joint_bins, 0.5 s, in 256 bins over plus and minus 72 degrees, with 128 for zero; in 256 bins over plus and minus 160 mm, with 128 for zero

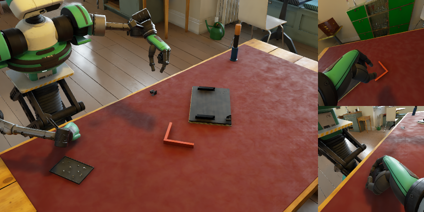R joints 51 29 -54 79 102 -106 -46, 354 -97 771, -68 -17 -72, -26 97 2, 6, tips 18 31 107, 18 61 109, 6 44 69, -10 41 61, -21 40 55. L joints 79 59 -44 106 60 -84 63, 592 265 1071, 18 -29 -94, -93 -37 -6, 11, tips 15 -29 125, 15 -65 126, 6 -44 74, -10 -40 67, -21 -39 60. Torso joints 205. Base. Camera 1487 -511 1720, -61 54 -58, 66 75 0

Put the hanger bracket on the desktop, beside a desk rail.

131 128 124 126 130 130 127 20 128 129 128 128 128 128 128 128 128 128 128 128 128 128 128 128 128 128 128 128 128 128 30 128 128 128 128 128 128 128 128 128 128 128 128 128 128 128 128 128 128 128
